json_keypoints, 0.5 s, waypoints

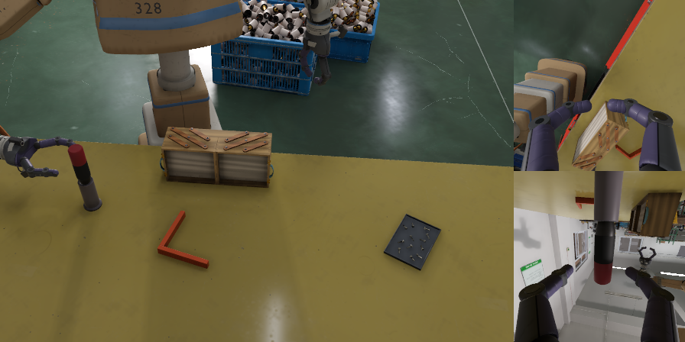R 436 -339 924, 50 87 0, -87 50 0, 79, tips 0 -48 146, 0 48 147. L 371 326 1001, 0 0 -100, 97 23 0, 20, tips 0 19 130, 0 -18 130. Base. Camera 1437 -134 1781, -69 20 -70, 27 96 1
{"right": {"points": [376.8, -443.3, 923.3, 479.6, -363.8, 923.8, 393.3, -314.4, 923.8], "thumb": [0.0, -48.1, 146.0], "index": [0.0, 48.0, 146.7]}, "left": {"points": [371.1, 326.4, 1121.2, 391.0, 330.9, 1001.2, 351.7, 321.5, 1001.1], "thumb": [0.0, 19.0, 130.2], "index": [0.0, -18.0, 130.5]}, "base": [0.0, 0.0, 0.000]}

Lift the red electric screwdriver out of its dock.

{"right": {"points": [430.6, -346.7, 925.7, 533.4, -267.3, 925.2, 447.1, -217.9, 925.1], "thumb": [0.0, -48.7, 146.0], "index": [0.0, 47.9, 146.8]}, "left": {"points": [370.9, 327.7, 1120.9, 390.8, 332.2, 1000.9, 351.7, 322.9, 1000.8], "thumb": [0.0, 18.9, 130.2], "index": [0.0, -17.8, 130.5]}}
